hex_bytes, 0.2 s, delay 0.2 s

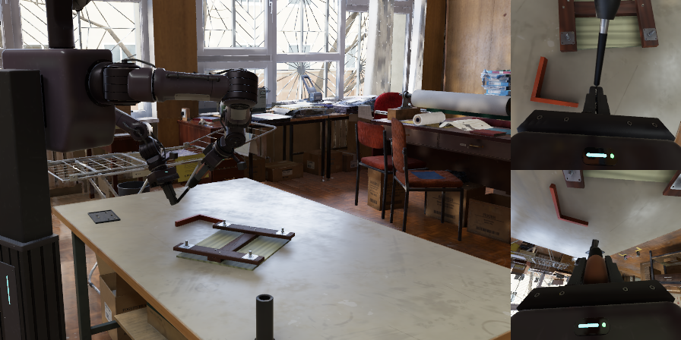R -186 417 1883, -58 71 41, -38 21 -90, 34. L -297 536 1961, 42 86 -29, -57 0 -82, 2. Base. Camera 651, 0 21 98, 100 0 0

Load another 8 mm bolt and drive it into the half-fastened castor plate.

8038027FB8127FE609FE580F8007FB800800800FF9800800800
